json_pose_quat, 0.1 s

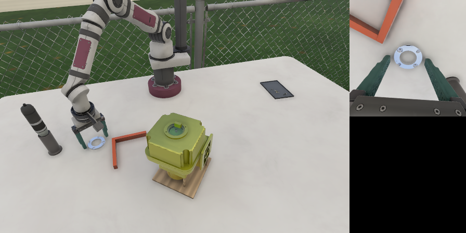R 302 -326 21, -15 -8 -99, 48 -88 -1, 76. Camera 866 -125 561, -74 15 -65, 22 97 -4
{"arm": {"position": [0.302, -0.326, 0.021], "rotation": [0.018, 0.965, 0.249, -0.084], "gripper": 0.076}}

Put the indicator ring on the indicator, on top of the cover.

{"arm": {"position": [0.302, -0.326, 0.014], "rotation": [0.019, 0.965, 0.249, -0.083]}}
